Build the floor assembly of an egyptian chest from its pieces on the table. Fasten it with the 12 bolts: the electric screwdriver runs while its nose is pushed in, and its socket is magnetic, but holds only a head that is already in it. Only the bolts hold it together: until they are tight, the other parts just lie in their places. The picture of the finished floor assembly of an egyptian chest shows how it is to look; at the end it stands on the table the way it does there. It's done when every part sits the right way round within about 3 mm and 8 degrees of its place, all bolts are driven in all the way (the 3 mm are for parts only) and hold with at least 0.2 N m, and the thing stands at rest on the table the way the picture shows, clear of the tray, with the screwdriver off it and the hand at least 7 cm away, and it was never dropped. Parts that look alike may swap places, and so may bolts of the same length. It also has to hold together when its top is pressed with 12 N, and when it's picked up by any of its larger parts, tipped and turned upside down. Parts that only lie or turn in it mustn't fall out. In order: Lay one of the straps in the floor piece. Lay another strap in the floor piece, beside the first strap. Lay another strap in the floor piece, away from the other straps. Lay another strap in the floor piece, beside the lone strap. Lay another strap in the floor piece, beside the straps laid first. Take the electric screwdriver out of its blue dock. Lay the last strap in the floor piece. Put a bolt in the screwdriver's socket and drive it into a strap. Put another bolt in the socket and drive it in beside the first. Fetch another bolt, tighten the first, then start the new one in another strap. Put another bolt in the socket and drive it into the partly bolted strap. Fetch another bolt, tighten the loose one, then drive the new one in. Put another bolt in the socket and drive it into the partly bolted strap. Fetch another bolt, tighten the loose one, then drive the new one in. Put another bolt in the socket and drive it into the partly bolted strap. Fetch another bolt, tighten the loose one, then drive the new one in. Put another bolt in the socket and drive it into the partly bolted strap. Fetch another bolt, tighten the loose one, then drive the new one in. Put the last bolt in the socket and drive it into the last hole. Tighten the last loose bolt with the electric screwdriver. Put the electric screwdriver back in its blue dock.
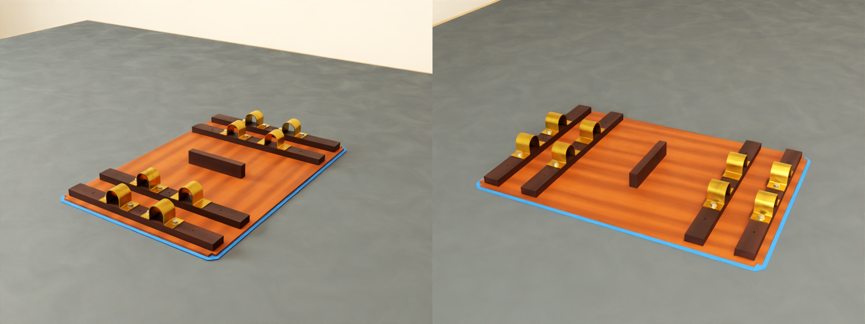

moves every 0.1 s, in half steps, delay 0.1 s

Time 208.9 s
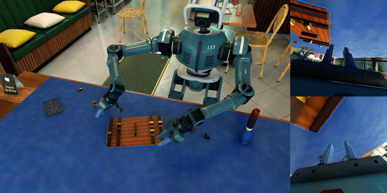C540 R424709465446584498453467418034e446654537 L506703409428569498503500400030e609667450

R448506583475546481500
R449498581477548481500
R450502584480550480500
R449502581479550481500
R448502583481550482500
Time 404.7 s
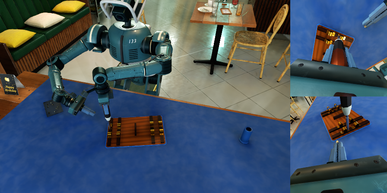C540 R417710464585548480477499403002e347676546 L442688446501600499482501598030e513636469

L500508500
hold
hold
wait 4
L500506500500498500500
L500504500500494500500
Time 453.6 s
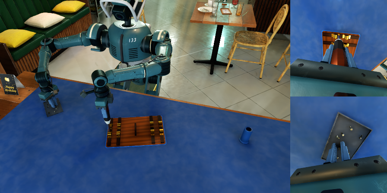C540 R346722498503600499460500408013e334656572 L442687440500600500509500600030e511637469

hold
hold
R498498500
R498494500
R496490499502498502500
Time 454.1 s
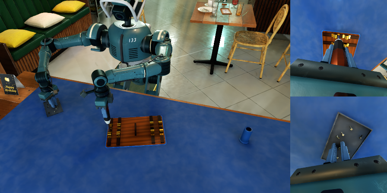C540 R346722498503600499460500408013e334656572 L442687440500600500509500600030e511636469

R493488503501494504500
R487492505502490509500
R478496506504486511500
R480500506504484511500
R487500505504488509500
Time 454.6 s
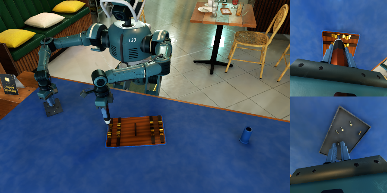C540 R342720500495600501470500405013e334655572 L442687440500600500509500600030e511636469

R493500503
hold
R498502500
hold
hold
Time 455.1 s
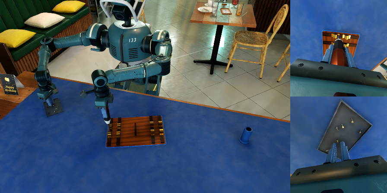C540 R341720500493600502472500404013e334655572 L442687440500600500509500600030e511636469

hold
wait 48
R502500500500506500500 L500500500
R502500502500512500500 L500498500
R502502502500514500500 L500498500
R499502504500514500500
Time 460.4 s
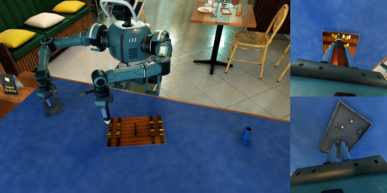C540 R341720500493600503466500406013e334656572 L442687439500600500509500600030e511636469

R500502502500510500500
R500504500
R502506500
R500508500
R500508500
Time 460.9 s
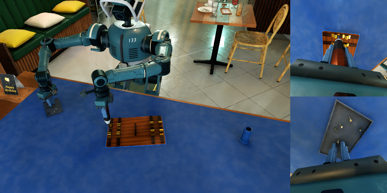C540 R342721501493600503461500408013e334656572 L442687439500600500509500600030e511636469

R500506500
hold
R500502500
R500502500500500500487
hold
hold
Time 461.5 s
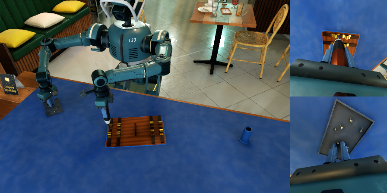C540 R341723500493600503461500408009e334656572 L442687439500600500509500600030e511636469

hold
hold
hold
hold
hold
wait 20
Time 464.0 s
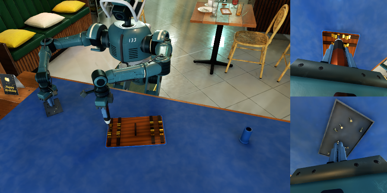C540 R341723500493600503461500408002e334656572 L442687439500600500509500600030e511636469

hold
hold
hold
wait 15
R500496500 L500496500500496500500
R500492500 L500496500500492500500
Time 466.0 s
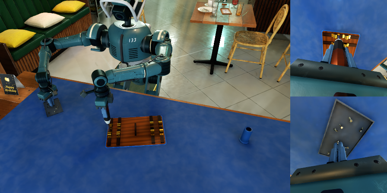C540 R341723500493600503461500408002e334656572 L442687439500600500508500600030e511636469

R505480497498500498500 L500496500498492500500
R511472494499500494500 L500494500
R529472486497498485500 L500490500
R550476476493496474500 L500486500500500500500
R572484466489496463500 L506486499
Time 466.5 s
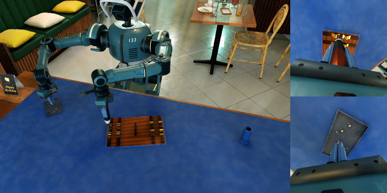C540 R346717498502600501462502408002e334655571 L442686439500600499504501600030e511636469

R591492455487494452500 L514492501
R598496449486494448500e505514475 L514496501
R600496449484494448500
R598492449482494447500
R600492449482494447500
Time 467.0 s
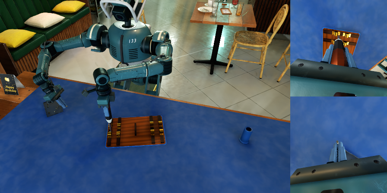C540 R371715486545589491469506405002e335659565 L445685439500600499504501600030e514636469

R598492449482496447500
R596492448482496447500
R596490450480498449500
R594488452481498451500
R586488458484498460500
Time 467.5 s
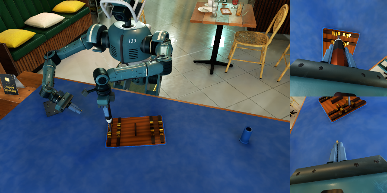C540 R398713472582554481475504403002e340672556 L444685439500600499504501600030e513636469

R576490467488500469500
R564490476492500480500e525522477
R550490486
R535492491
R521496496500500500500
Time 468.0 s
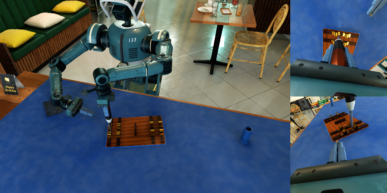C540 R416711464591534478477501403002e348681548 L445685440500600499504501600030e513635469

R511498498
hold
hold
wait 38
L500492500
L500484502
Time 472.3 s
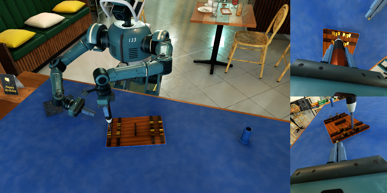C540 R418710464591534478477501403002e349681547 L444685440500600499504501600030e514635469

L495474505
L489468512
L476462528500498500500
L461460543
L445462558500496500500
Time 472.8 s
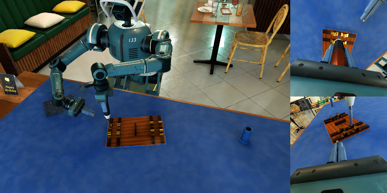C540 R418710464591534478477501403002e349681547 L442678443500600500503500600030e511632470

L437464567
L437468567500496500500
L443474560500496500500
L458486545
L474498529500498500500
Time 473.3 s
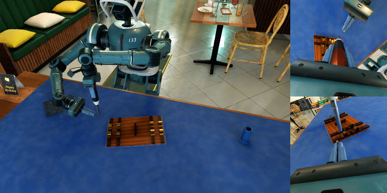C540 R418710464591534478477501403002e349681547 L426670459500600499500501600030e498626474

L487504516
L495506505
hold
hold
hold
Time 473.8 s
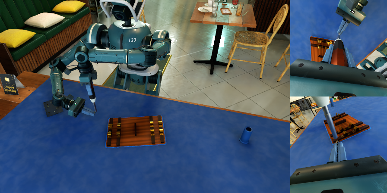C540 R418710464591534478477501403002e349681547 L422671463501600499499501600030e495627475

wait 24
R502498500
R506496499
R510494500
R510496500
R508498500
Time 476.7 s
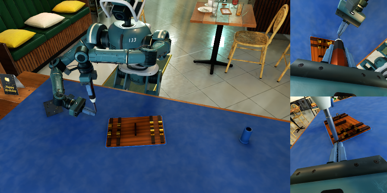C540 R419710464591534478477501403002e349681547 L422671463501600499499501600030e495627475

R506496501
hold
R500496500
hold
R500496500
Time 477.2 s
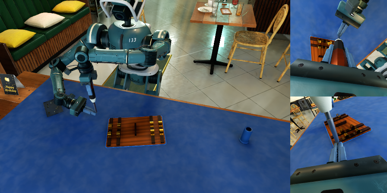C540 R420709464591534478477501403002e349680547 L422671463501600499499501600030e495627475

L500498500500502500500
L500498500500510500500
L500500502500516500500
L500500502500518500500
L500498500500514502500
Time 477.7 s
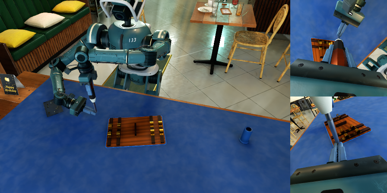C540 R420708464591534478477501403002e349680547 L422671463501600499507501600030e495627475

hold
hold
hold
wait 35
R502500500500500500514
R502500500500500500507
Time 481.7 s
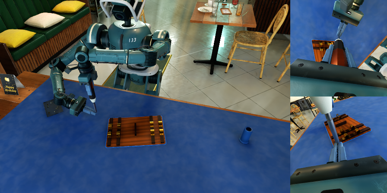C540 R420708464591534478477501403002e349680547 L422671463500600499512501599030e496627475

hold
hold
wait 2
R498500502 L502496500
R491502502 L507496497
R483502505502500500500 L515496489
